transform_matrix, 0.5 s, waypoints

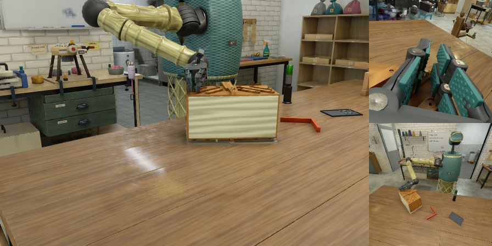R 681 -604 205, 75 -63 -17, -65 -75 -8, 13. Base. Camera 1552 -1230 387, -79 54 -29, 56 83 -1
matrix: 0.079 -0.652 0.754 0.681 -0.167 -0.754 -0.635 -0.604 0.983 -0.076 -0.169 0.205; gripper: 0.013
base: 0.000 0.000 0.000

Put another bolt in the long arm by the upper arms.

matrix: 0.079 -0.652 0.754 0.685 -0.167 -0.755 -0.635 -0.589 0.983 -0.076 -0.168 0.230
